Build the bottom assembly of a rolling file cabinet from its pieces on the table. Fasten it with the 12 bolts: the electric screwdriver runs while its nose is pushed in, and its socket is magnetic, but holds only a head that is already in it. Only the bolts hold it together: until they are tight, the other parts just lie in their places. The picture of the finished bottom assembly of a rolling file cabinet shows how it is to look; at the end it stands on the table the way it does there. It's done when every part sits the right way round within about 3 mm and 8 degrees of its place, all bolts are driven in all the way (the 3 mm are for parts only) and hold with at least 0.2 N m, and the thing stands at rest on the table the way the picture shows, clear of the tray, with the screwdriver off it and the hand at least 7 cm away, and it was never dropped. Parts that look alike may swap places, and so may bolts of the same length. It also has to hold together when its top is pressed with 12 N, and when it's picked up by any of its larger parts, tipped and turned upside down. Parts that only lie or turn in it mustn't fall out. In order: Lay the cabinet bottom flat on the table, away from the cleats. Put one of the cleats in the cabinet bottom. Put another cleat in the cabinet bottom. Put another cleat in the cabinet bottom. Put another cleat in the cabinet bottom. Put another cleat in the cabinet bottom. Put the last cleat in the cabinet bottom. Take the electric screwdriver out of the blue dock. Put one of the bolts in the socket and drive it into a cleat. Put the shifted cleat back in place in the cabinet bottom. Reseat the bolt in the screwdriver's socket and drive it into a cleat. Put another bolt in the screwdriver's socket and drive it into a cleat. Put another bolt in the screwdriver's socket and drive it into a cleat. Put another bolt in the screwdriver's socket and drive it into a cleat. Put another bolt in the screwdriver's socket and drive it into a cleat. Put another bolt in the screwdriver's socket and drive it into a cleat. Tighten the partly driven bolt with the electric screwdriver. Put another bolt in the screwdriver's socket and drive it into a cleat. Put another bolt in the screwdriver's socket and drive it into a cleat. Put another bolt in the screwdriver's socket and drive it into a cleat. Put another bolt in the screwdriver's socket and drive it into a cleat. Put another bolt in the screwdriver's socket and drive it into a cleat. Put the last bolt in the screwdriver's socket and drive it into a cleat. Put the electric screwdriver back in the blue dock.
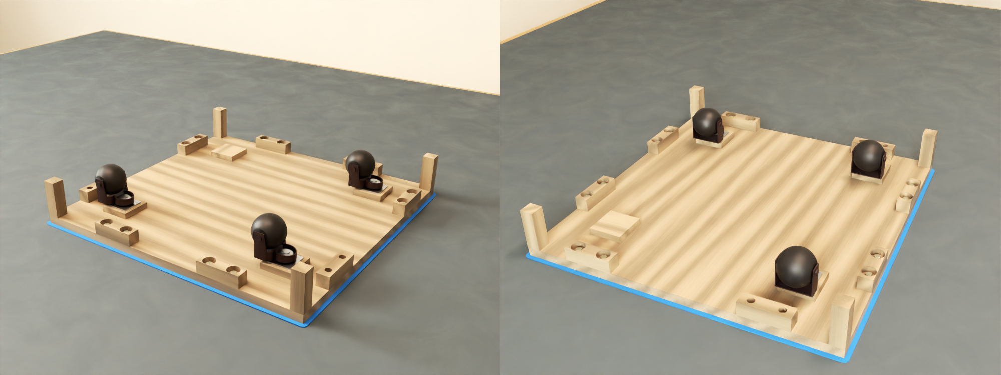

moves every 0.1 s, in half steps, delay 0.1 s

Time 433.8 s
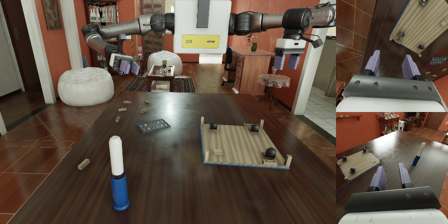C523 R469539456562522425429475434034e396512556 L623540461498600501403498475055e684488512

R521564575515454531500e499492508
R506568574520458534500e499492508
R492576571524462540500e500494506
R477578568525468543500e498492506
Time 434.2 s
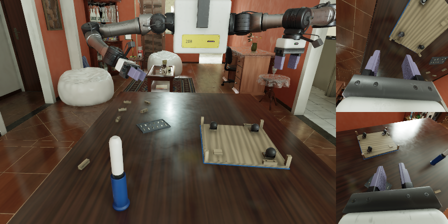C523 R475552471576543452461472412034e396509558 L623540461498600501403498475055e684488512

R463576564524474546500e498492506
R454572560525480549500
R444564553523484550500e499492502
R436558544521488550500
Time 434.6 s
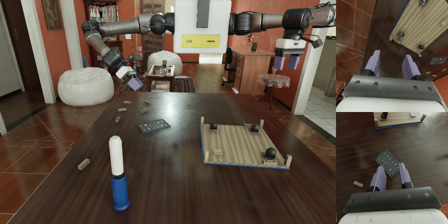C523 R469567484564573476486481403034e396507558 L623540461498600501403498475055e684488512

R434552539519492549500e499498504
R432540532516496546500
R432532525514500545500e499498502
R436524520511502542500
